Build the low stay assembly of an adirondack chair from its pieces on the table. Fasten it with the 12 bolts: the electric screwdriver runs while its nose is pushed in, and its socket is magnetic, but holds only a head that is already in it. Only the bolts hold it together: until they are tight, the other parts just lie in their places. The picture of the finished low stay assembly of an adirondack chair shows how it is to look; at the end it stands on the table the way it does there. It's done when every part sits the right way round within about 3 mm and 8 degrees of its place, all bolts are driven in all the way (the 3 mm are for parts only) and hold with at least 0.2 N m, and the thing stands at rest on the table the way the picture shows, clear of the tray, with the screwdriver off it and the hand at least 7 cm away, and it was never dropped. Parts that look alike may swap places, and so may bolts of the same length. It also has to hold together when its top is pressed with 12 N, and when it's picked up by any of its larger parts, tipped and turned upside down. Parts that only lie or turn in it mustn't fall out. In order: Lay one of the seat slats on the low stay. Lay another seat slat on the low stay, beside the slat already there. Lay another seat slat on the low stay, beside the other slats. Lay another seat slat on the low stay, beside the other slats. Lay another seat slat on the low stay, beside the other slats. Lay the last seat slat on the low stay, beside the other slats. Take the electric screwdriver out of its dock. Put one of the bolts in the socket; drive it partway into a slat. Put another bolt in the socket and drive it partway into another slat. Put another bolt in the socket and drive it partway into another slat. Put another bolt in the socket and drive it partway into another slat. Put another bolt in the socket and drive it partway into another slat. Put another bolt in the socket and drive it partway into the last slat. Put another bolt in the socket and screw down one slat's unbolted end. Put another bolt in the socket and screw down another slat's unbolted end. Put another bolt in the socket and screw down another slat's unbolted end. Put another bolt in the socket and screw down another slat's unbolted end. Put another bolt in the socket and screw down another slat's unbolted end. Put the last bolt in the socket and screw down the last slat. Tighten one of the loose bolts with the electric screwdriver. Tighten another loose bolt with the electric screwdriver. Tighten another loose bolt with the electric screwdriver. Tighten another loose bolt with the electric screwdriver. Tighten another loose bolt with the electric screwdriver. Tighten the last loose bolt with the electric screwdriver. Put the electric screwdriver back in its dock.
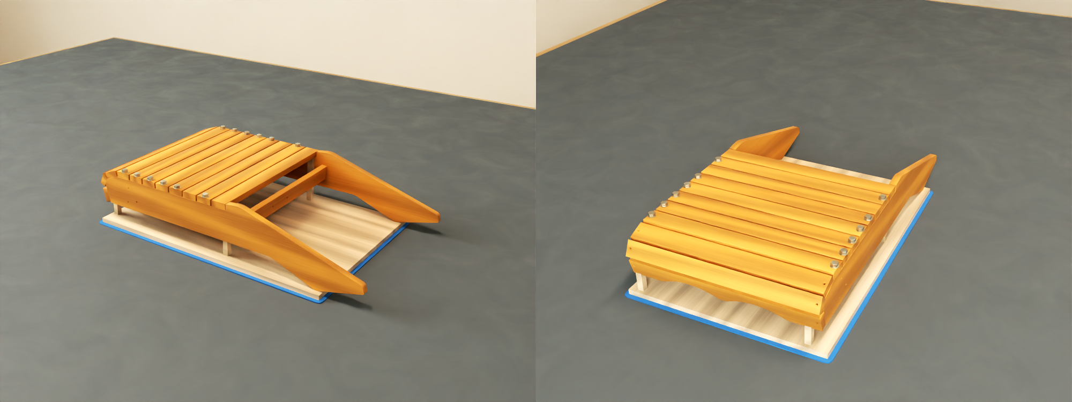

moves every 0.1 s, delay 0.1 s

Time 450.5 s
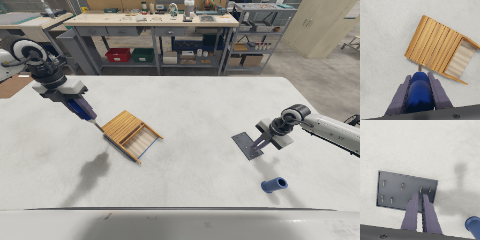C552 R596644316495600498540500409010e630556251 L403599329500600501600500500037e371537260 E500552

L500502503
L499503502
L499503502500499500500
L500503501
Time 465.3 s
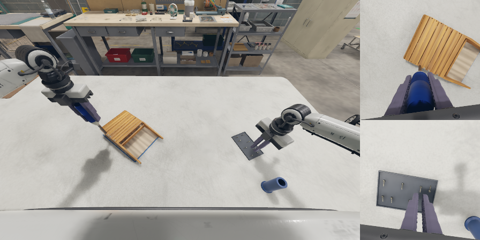C552 R596644316495600498540500409010e630555251 L403605331500600500600500501037e373546262 E500552

hold
hold
hold
hold
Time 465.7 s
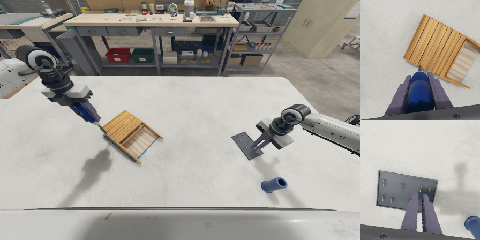C552 R596644316495600498540500409010e630555251 L403605331500600500600500501037e373546262 E500552

hold
hold
hold
hold
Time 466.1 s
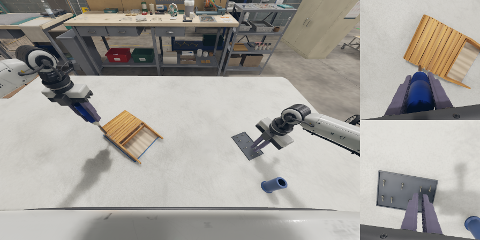C552 R596644316495600498540500409010e630555251 L403605331500600500600500501037e373546262 E500552

hold
hold
hold
hold
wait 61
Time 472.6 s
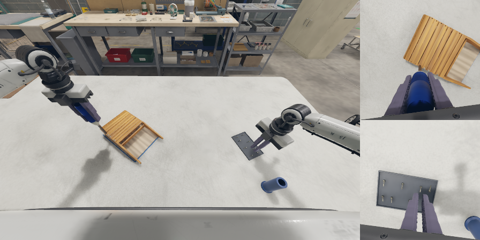C552 R596644316495600498540500409010e630555251 L403605331500600500600500500037e373546262 E500552

hold
hold
hold
hold
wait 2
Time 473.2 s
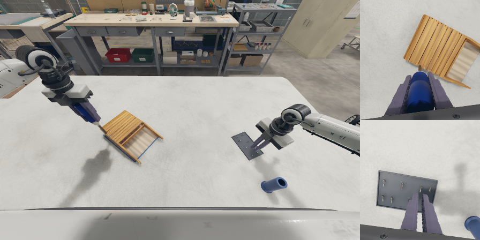C552 R596644316495600498540500409010e630555251 L403605331500600500600500500037e373546262 E500552

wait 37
L500502500
L500501500
L500500501
L500500501
L500499500
L500498500
